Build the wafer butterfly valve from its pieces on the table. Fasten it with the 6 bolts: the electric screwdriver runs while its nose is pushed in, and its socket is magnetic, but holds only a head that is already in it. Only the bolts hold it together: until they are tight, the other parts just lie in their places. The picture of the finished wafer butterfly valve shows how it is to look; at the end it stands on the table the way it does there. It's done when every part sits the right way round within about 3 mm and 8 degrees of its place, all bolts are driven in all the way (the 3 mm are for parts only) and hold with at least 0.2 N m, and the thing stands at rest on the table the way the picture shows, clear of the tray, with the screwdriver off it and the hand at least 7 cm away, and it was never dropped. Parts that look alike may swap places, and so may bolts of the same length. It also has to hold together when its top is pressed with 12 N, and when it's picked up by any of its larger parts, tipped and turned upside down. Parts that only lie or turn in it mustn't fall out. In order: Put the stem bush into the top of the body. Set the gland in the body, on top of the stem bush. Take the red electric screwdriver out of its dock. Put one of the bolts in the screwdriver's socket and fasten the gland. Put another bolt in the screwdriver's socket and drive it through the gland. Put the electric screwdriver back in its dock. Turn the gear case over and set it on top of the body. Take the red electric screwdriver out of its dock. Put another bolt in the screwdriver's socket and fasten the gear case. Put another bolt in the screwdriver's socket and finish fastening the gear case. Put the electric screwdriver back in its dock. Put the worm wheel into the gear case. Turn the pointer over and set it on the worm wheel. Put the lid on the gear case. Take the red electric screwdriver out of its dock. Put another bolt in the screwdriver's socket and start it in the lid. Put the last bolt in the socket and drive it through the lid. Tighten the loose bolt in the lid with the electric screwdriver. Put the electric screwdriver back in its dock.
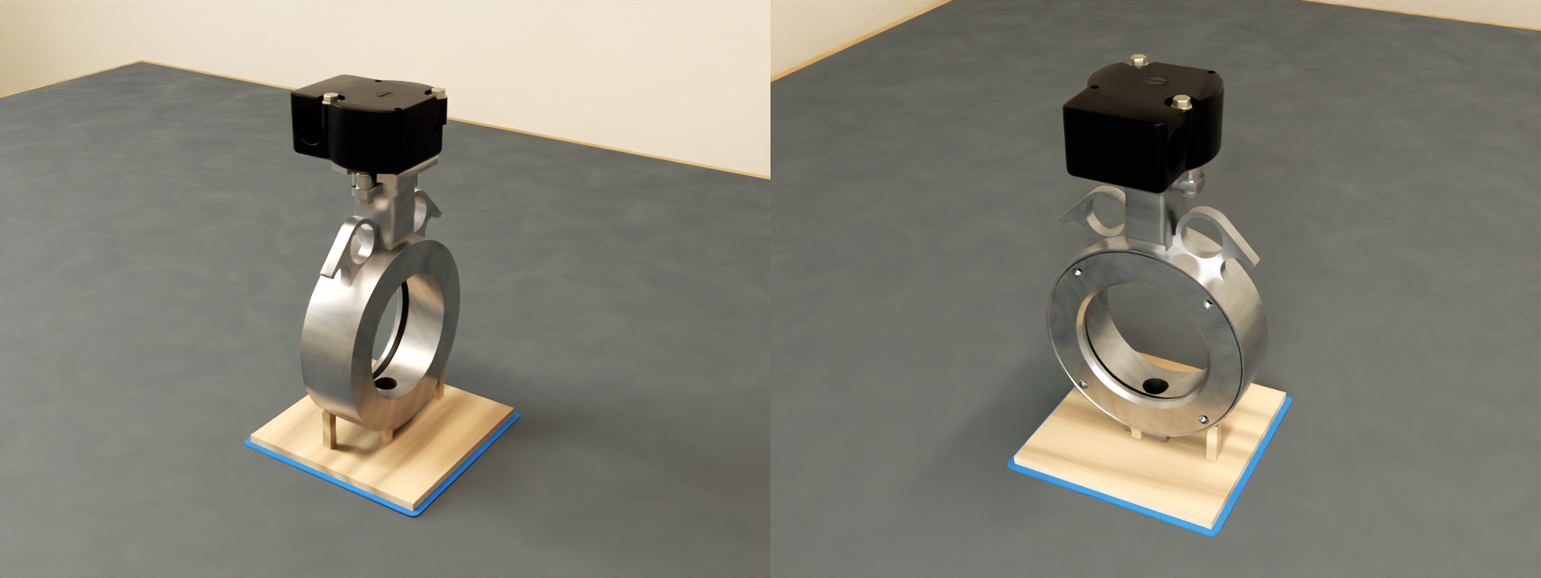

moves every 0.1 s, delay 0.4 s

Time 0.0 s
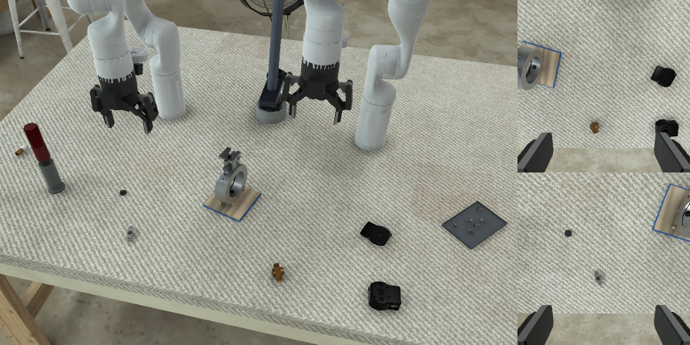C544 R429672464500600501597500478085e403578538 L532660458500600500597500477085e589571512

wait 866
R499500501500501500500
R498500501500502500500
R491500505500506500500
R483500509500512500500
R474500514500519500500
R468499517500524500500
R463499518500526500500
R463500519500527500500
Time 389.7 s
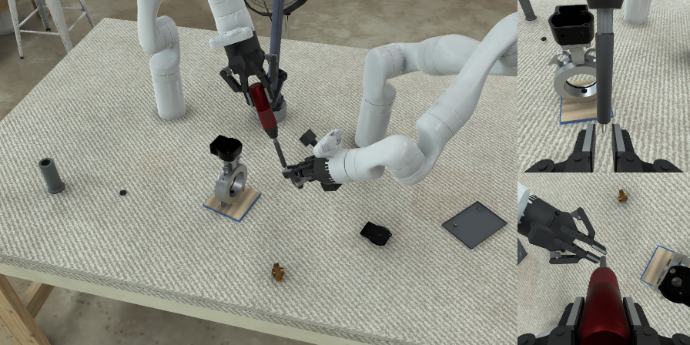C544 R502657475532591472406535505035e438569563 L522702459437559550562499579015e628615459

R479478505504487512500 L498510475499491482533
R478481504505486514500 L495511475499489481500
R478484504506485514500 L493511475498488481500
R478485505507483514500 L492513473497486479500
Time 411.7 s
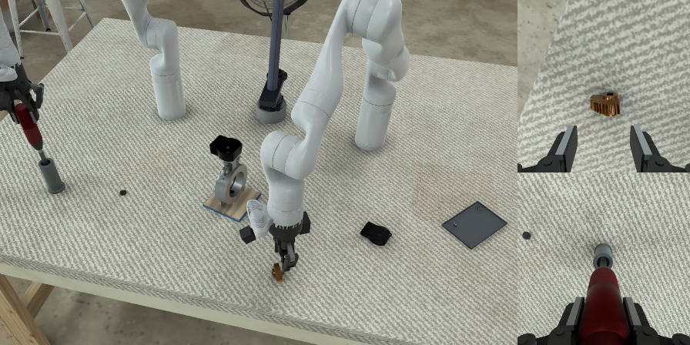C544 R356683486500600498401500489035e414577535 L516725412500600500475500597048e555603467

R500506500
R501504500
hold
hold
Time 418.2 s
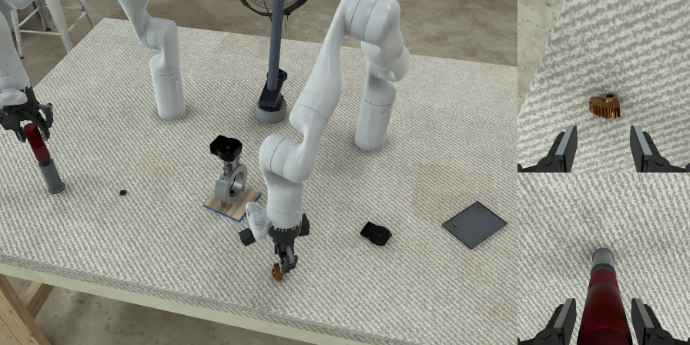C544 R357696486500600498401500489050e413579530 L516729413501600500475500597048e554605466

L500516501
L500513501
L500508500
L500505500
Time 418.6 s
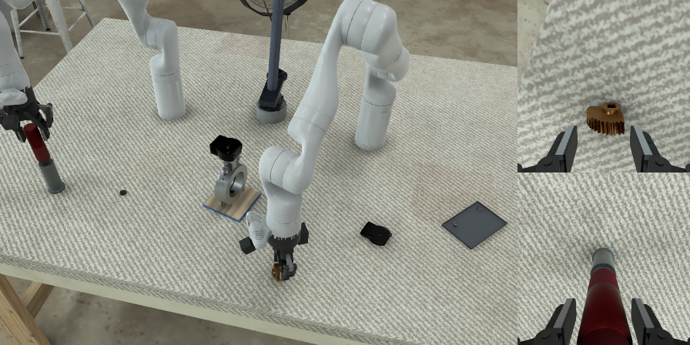C544 R357696486500600498401500489050e413579530 L516736412501600500475500597048e552608463

L501503500
hold
hold
hold
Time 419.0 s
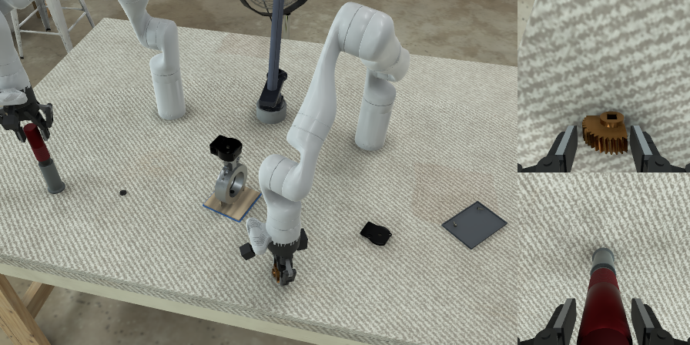C544 R357696486500600498401500489050e413579530 L516740413501600500475500597048e551610462

hold
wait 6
L500500500500501500489
hold
hold
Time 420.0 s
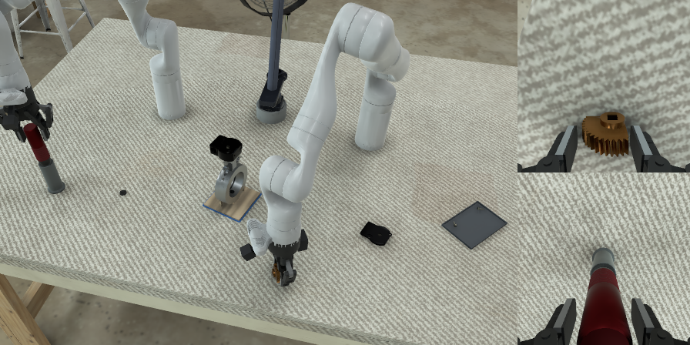C544 R357696486500600498401500489050e413579530 L516740413501600500475500597048e552610462

hold
L500500500500500500491
hold
hold
hold
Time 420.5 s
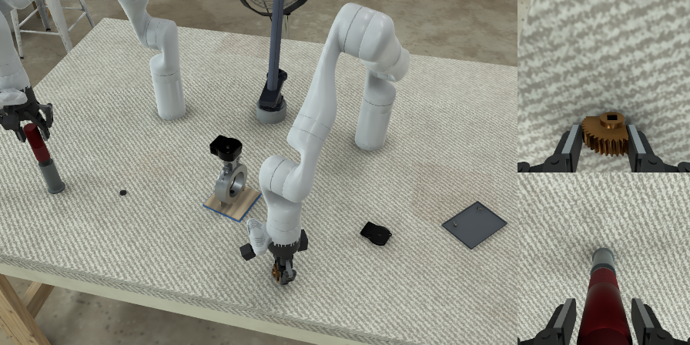C544 R357696486500600498401500489050e413579530 L516740413501600500476500597037e552610462

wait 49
R500498500 L500499500
R500496500 L500498500
R500490500 L500494500
R500484500 L499489499
R500475500 L499483499500500501500
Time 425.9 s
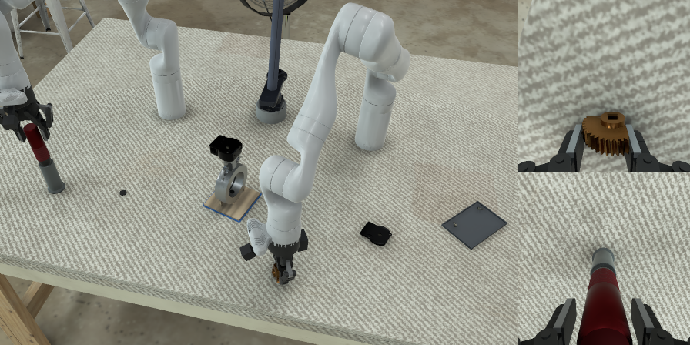C544 R357696486500600498401500489050e413579530 L516740413501600500476500597035e552610462

R502471500 L497478502500500502500
R507471497501503498500 L492472507499500506500
R515477494501506496500 L484469513499502511500
R527486488502511494500 L478466519498503515500
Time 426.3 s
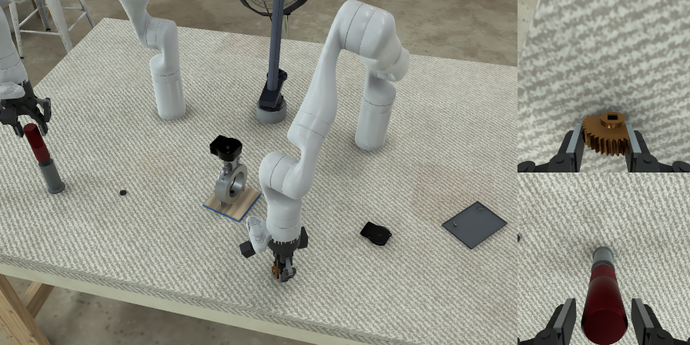C544 R357689486500600498401500489050e414578533 L516736413501600500476500597035e553608463

R537493483502515492500 L473464522497503519500
R543500480503517491500 L471465524497503520500
R543501480504518491480 L473467523497503520500
R546501480504519490500 L473468523497503520500
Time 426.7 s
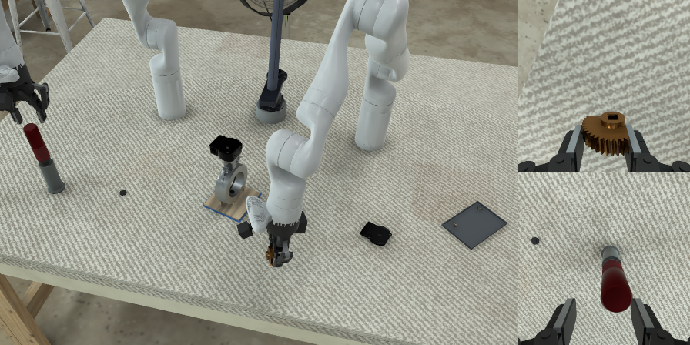C544 R361680484503600498400503495050e416577535 L511726416489599499477499597035e558601467

R548500480505519490500e510506486 L473467522497503520500
R550499480506519490500 L472466523497503520500
R550500480506519490500 L473467523496503520500
R546499481506518490500 L477472520496503518500
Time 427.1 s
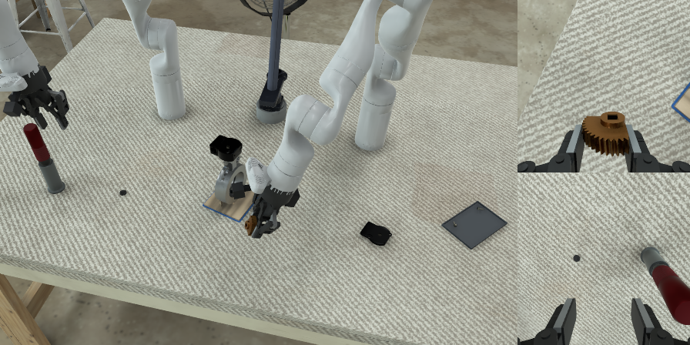C544 R382679476517598501405517525047e420578530 L498710428459591494483499599035e576589476

R544500481507517490500 L483479514497502514500
R545501481508518490500 L490488507499501508500
R548500480509518490500e512510483 L495495503500501504500
R548500479509518491500
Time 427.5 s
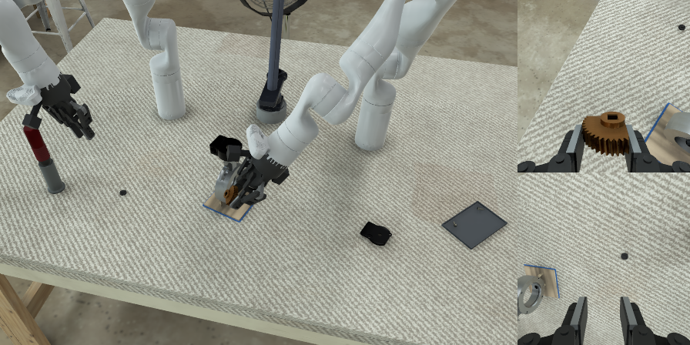C544 R403679467531595503418525552030e424581524 L487696437436576491487501599035e592587477

R548499478510517491500
R546500480510516491500
R545501482510516491500
R546499481511516491500
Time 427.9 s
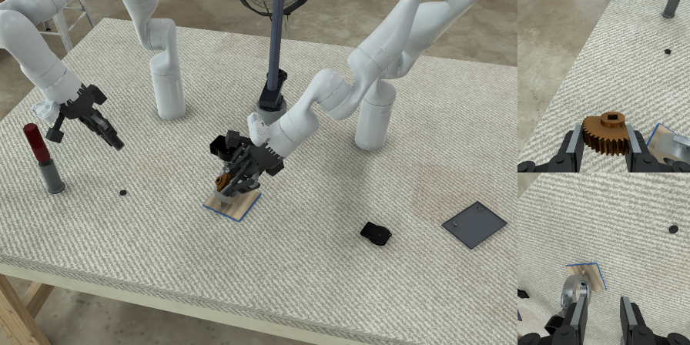C544 R423679459545589505439527575030e428585517 L484693439431571491488501599035e597589474

R547499480512516491500
R547500480513515491500
R545500481513514491500e511515483
R542504484511512493500
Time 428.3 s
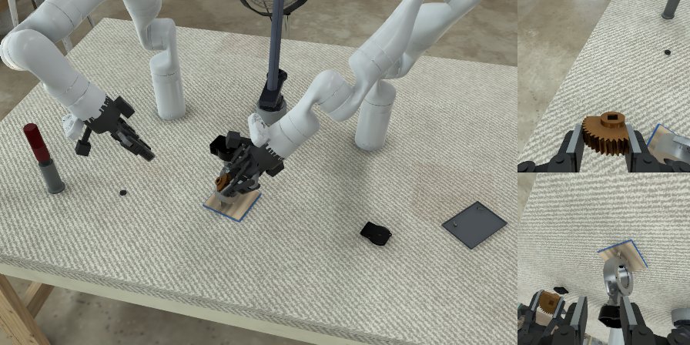C544 R443678451557582506462519591030e432590511 L484693439430571491488501599035e597589474

R535507488508509495500
R524509494504505496500
R514508498501502498500
R506505500
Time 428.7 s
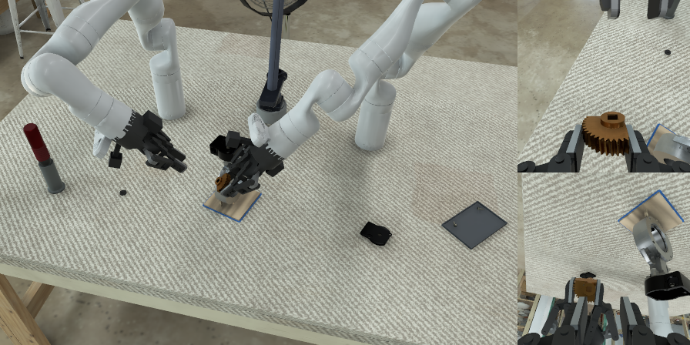C544 R463679443567574508483504598030e437596504 L484693439430571491488501599035e597589474

R503503500
hold
hold
R500500500
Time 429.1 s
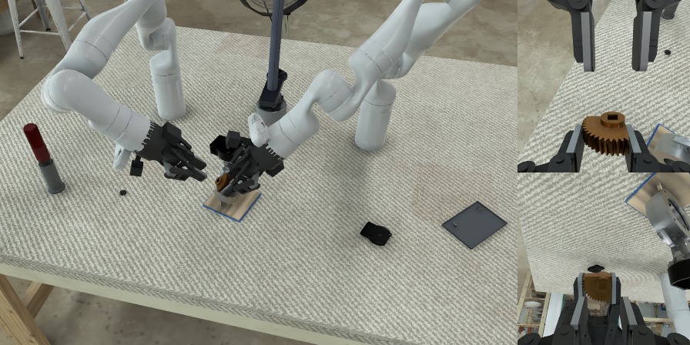C544 R470682442570571508488500599030e440598503 L484693439430571491488501599035e597589474

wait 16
R501501501
R503503501
R507507501
R510511501
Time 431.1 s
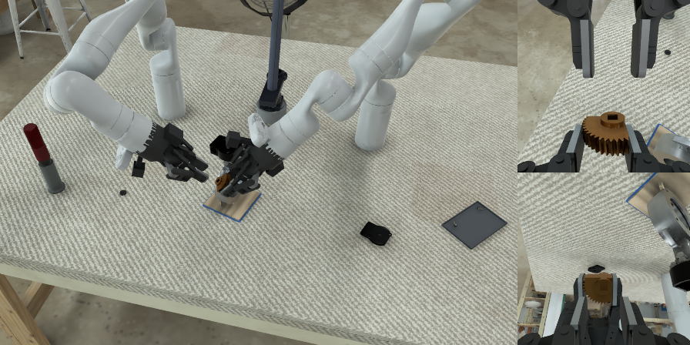C544 R471682441570571508488501599030e440598503 L484693439430571491488501599035e597589474

R512513501
R511511501
R509508501
R505506500
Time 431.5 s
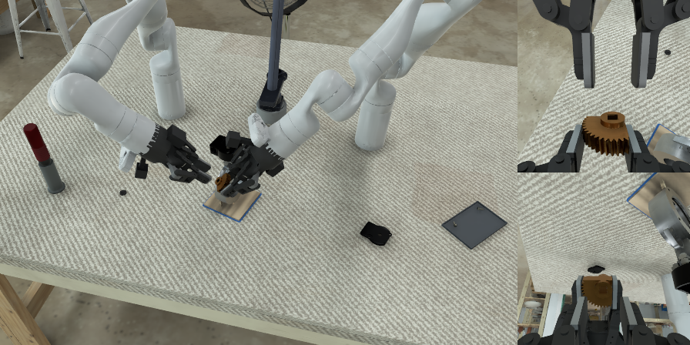C544 R473685442570571508488501599030e441598502 L484693439430571491488501599035e597589474

R503503500
hold
hold
hold
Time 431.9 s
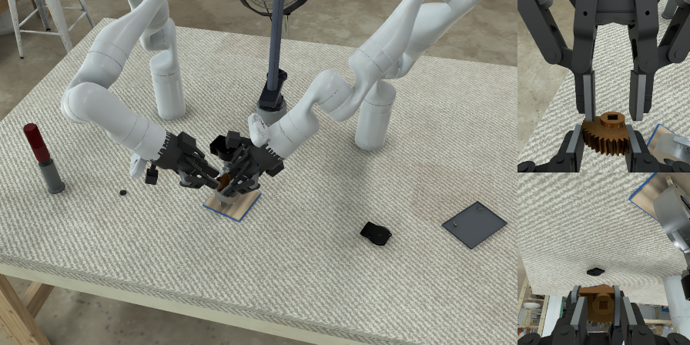C544 R477689442570571508488501599030e443599502 L484693439430571491488501599035e597589474

hold
R500500500
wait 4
R500500500500500500492
hold
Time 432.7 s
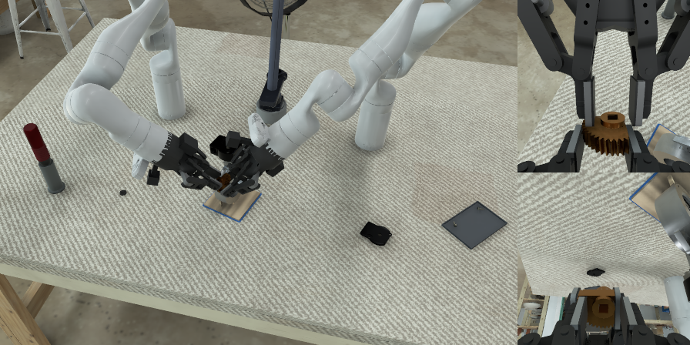C544 R477689442570571508488501599030e443599502 L484693439430571491488501599035e597589474

hold
hold
R500500500500500500489
hold
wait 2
